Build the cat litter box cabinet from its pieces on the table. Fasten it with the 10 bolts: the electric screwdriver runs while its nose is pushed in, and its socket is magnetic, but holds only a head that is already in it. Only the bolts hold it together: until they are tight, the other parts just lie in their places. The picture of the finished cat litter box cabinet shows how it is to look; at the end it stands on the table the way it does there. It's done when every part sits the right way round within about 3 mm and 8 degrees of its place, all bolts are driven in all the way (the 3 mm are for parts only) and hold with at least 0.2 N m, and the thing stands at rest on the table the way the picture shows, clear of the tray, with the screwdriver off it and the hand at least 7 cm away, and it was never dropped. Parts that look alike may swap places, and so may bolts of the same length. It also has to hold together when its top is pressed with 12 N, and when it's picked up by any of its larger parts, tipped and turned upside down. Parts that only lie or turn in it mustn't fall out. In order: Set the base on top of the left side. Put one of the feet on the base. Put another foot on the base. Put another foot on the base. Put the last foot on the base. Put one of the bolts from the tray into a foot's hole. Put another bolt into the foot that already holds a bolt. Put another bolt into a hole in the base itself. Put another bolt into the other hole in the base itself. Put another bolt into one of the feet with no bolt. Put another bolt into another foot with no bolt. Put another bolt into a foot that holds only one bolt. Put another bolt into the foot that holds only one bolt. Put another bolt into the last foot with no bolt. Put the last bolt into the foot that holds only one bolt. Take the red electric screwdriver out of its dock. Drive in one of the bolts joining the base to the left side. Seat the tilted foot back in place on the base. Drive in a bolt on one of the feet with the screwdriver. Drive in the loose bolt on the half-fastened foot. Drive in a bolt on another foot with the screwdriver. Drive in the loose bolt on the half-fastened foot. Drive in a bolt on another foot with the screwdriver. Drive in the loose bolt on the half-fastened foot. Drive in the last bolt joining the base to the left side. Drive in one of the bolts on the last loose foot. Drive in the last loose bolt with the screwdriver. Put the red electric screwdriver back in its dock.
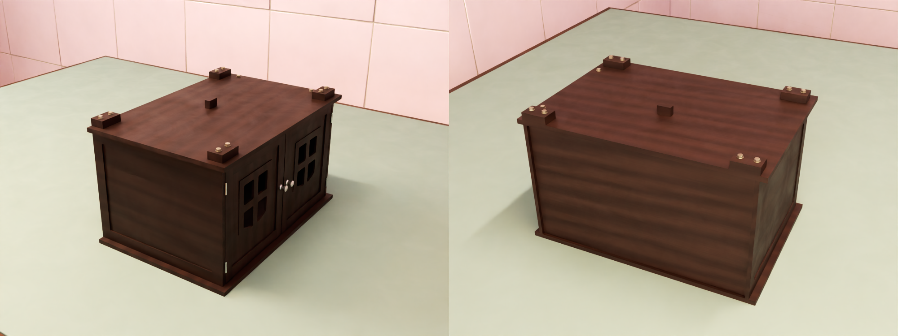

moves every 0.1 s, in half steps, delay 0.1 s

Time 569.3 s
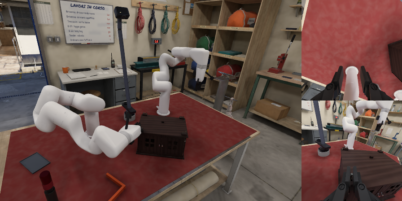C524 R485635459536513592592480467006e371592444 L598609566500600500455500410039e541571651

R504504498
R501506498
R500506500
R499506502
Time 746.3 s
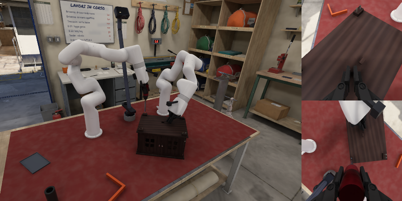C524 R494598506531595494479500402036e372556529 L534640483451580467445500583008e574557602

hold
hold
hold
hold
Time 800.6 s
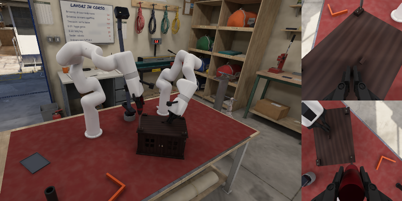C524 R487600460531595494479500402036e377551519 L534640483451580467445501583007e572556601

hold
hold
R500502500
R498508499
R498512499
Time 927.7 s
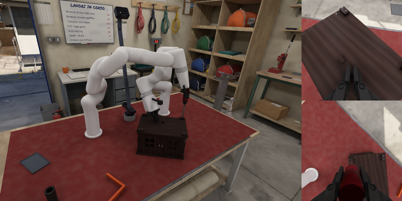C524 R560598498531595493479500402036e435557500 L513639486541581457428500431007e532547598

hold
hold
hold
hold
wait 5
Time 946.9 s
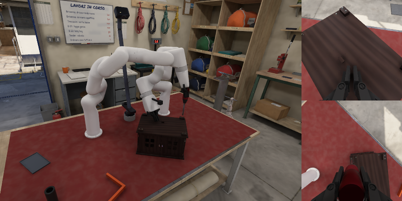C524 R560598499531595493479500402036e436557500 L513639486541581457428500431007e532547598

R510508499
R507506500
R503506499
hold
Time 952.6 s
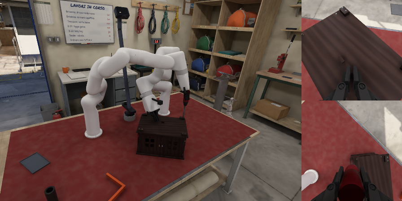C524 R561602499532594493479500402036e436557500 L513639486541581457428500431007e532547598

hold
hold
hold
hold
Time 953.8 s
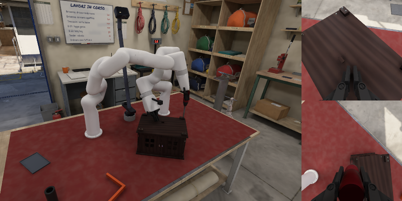C524 R561603499532594493479500402036e435557500 L513639486541581457428500431007e532547598

hold
hold
hold
hold
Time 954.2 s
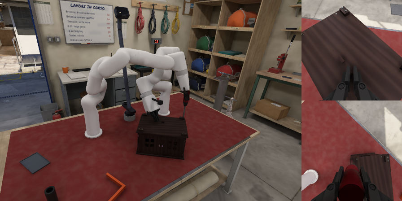C524 R561603499532594493479500402036e436557500 L513639486541581457428500431007e532547598

R500518500
hold
hold
hold
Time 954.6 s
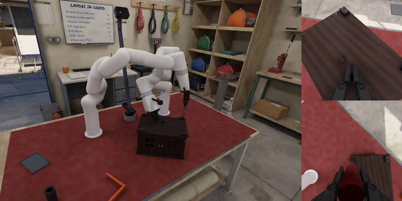C524 R561603499532595493479500402036e436557500 L513639486541581457428500431007e532547598

hold
hold
R498518499
hold
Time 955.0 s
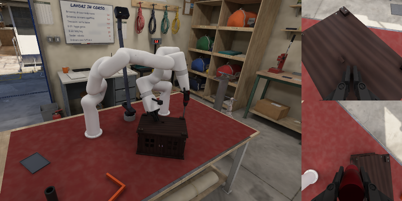C524 R561603499532595493479500402036e436557500 L513639486541581457428500431007e532547598

hold
hold
R500518500
hold
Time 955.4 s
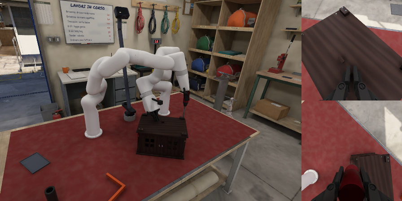C524 R561603499532594493479500402036e435557500 L513639486541581457428500431007e532547598

hold
hold
hold
hold
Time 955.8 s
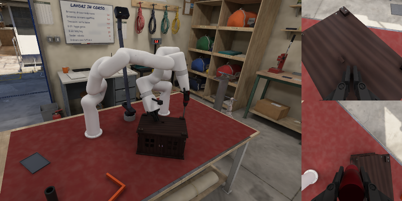C524 R561603499532595493479500402036e436557500 L513639486541581457428500431007e532547598

hold
R498518499
hold
hold
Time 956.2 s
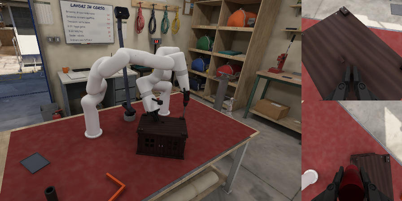C524 R561604499532594493479500402036e435557500 L513639486541581457428500431007e532547598

hold
R500518500
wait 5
Re501502484
hold
hold
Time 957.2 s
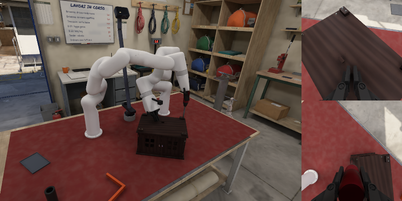C524 R561604499532594493479500402036e436557498 L513639486541581457428500431007e532547598

hold
hold
hold
hold
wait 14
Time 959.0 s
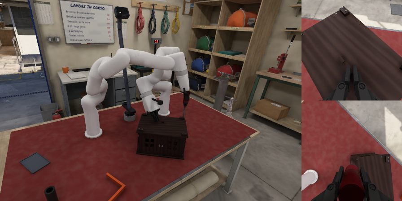C524 R561604499532594493479500402036e436557498 L513639486541581457428500431007e532547598

hold
hold
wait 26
R499514502 L500502500
R499508502 L500504500
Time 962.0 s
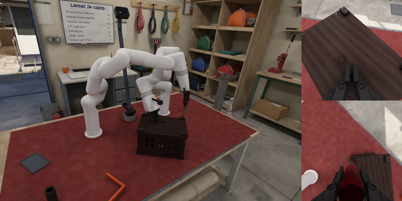C524 R561604499532594493479500402036e436557498 L513639486541581457428500431007e532547598

R499504502 L499506502
R499506502 L499508502
L500508500
L500510500
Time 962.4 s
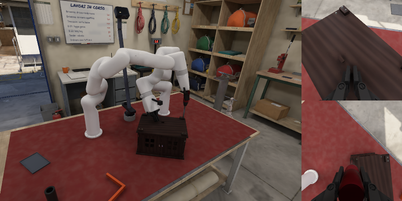C524 R561603499532594493479500402036e436557498 L513640486541581457428500431007e532547597

R499504502 L500512500
R497494501
R497482501
R497466501
R493460503
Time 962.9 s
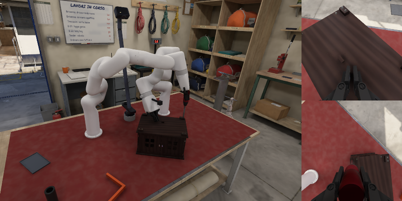C524 R561600499532595493479500402036e436557498 L513640486541581457428500431007e532547597

R483478503
R474500502 L500508500
R473500501 L500500500
R479498503 L500496500
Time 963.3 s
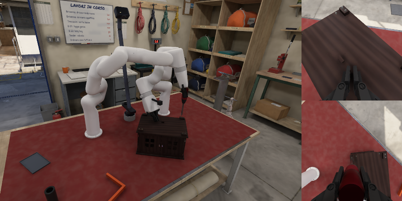C524 R557598499532595493479500402036e432555499 L513640486541581457427500431007e532547597

hold
R497500498 L500496500
hold
hold
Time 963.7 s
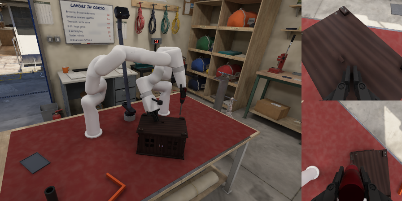C524 R555598500531595493479500402036e430554499 L513639486541581457428500431007e532547598

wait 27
R500500500
R504504501
R508506498
R508506498
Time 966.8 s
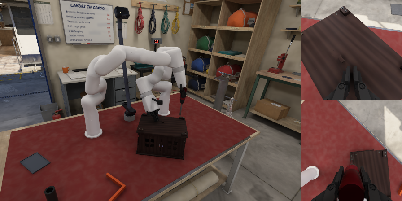C524 R556599500531595493479500402036e431554499 L513639486541581457428500431007e532547598

R507504497
R502504501
R500504500
R498502499
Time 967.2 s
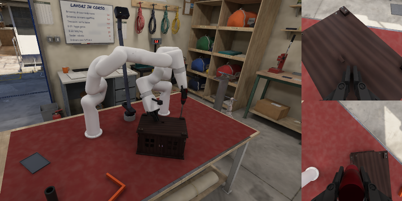C524 R557600499531595493479500402036e432555499 L513639486541581457428500431007e532547598

R498504499
hold
hold
hold
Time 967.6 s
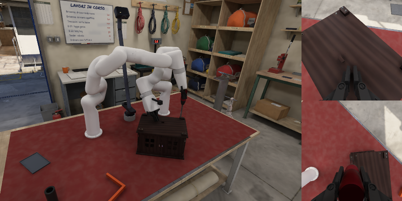C524 R557601499532595494479500402036e431555499 L513639486541581457428500431007e532547598

R500498500
hold
hold
hold
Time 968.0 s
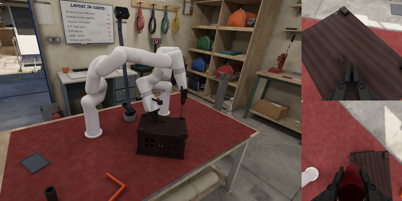C524 R557601499531595494479500402036e432555499 L513639486541581457428500431007e532547598

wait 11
R500498500
hold
R503498499
hold
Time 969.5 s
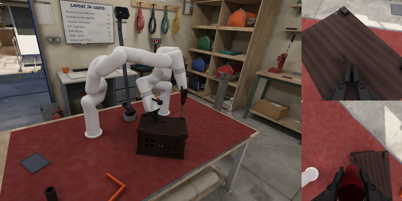C524 R557601499531595494479500402036e432555499 L513639486541581457428500431007e532547598

R502498501
hold
hold
hold
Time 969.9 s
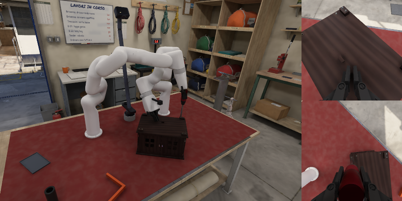C524 R557601499531595493479500402036e432555499 L513639486541581457428500431007e532547598

hold
hold
hold
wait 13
R498502499
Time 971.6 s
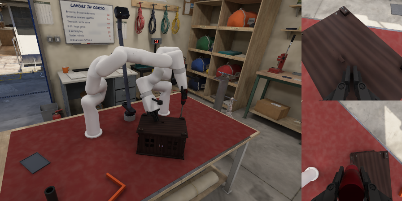C524 R557601499531595493479500402036e432555499 L513639486541581457428500431007e532547598

R498510499
R497516498
hold
R498514499
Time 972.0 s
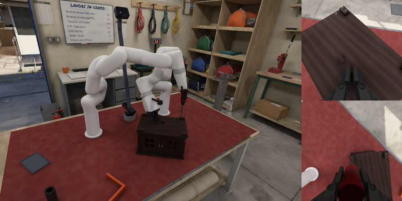C524 R557602499532595494479500402036e431555499 L513639486541581457428500431007e532547598

R500516500
R498518499
hold
R498518499
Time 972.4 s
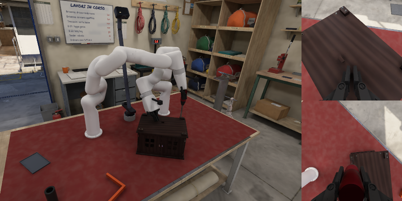C524 R557602499532595493479500402036e431555499 L513639486541581457428500431007e532547598

hold
hold
hold
hold
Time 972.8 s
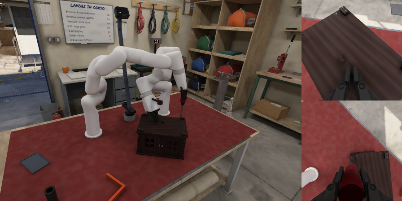C524 R557602499532595493479500402036e431555499 L513639486541581457428500431007e532547598

hold
Re505508460
hold
hold
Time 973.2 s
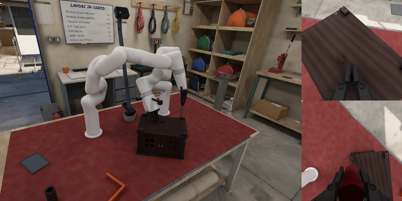C524 R557602500532594493479499402036e431555494 L513639486541581457428500431007e532547598

hold
hold
hold
hold
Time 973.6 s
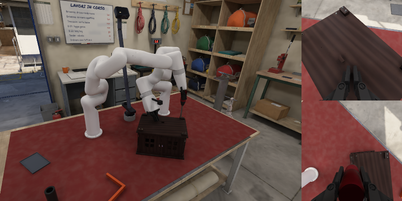C524 R557602499532594493479500402036e431556494 L513639486541581457428500431007e532547598

hold
hold
R498516499
hold
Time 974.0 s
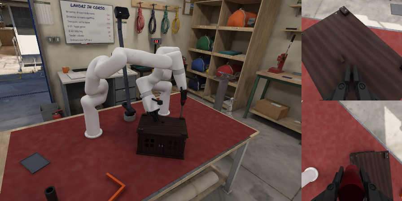C524 R557602499532594493479500402036e431556494 L513639486541581457428500431007e532547598

hold
hold
hold
R500516500
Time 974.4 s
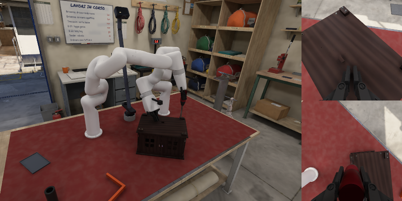C524 R557602499532594493479500402036e431555494 L513639486541581457428500431007e532547598

hold
hold
R499516497
hold
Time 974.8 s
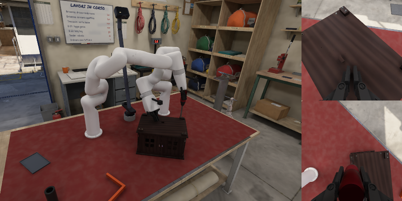C524 R557603500532595493479500402036e431556494 L513639486541581457428500431007e532547598

hold
hold
hold
R498516499
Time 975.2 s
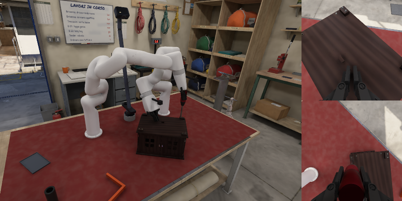C524 R557603499532595494479500402036e431556494 L513639486541581457428500431007e532547598

hold
hold
hold
hold
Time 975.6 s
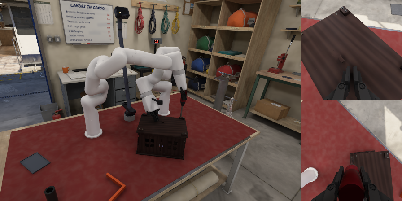C524 R557603499532594493479500402036e431555494 L513639486541581457428500431007e532547598

hold
hold
R498516499
hold
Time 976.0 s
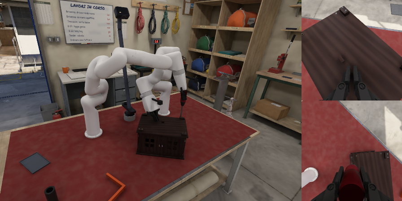C524 R557603499532594493479500402036e431555494 L513639486541581457428500431007e532547598

hold
R500516500
hold
hold
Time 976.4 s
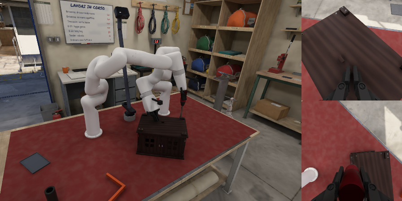C524 R557603499532595493479500402036e431556494 L513639486541581457428500431007e532547598

R498516499
hold
hold
hold
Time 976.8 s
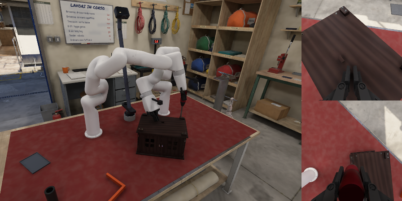C524 R557603499532595493479500402036e431556494 L513639486541581457428500431007e532547598

hold
hold
R498516499
hold
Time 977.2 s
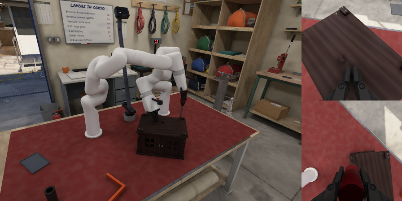C524 R557603499532595493479500402036e431556494 L513639486541581457428500431007e532547598

hold
R498516499
hold
hold
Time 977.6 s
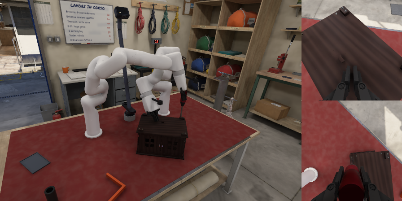C524 R557603500532594494480500402036e431555494 L513639486541581457428500431007e532547598

R498516499
hold
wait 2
R500518500
hold
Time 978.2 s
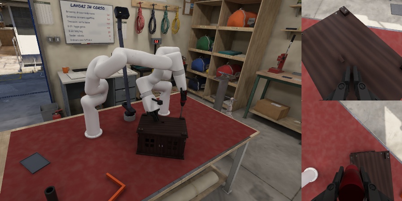C524 R557604499532594493479500402036e431555494 L513639486541581457428500431007e532547598

hold
R498516499
hold
hold
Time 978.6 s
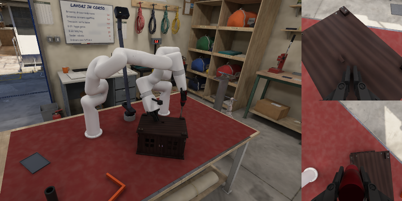C524 R557604499532595493479500402036e431556494 L513639486541581457428500431007e532547598

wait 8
Re506510466
hold
hold
R499516497
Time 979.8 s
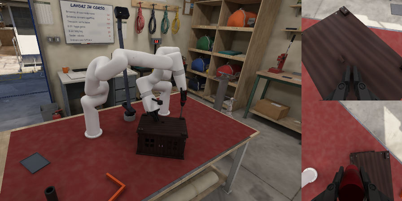C524 R557604500532594493479500402036e432557490 L513639486541581457428500431007e532547598

hold
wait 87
R498510499
R498502499 L500504500
R498502499 L501506498
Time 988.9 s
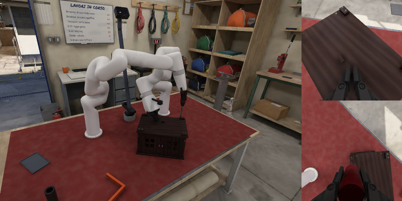C524 R557603499532594494479500402036e432557490 L513639486541581457428500431007e532547598

L501508498
L500506500
R498506499 L500508500
R498498499
R500488500 L500510500
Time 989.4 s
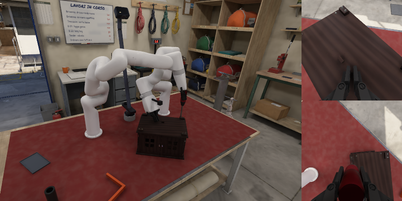C524 R557603499532594494479500402036e432557490 L513640485541581457428500431007e532547597

R500474500
R498462499
R496468495
R495486489500502500500 L500508500
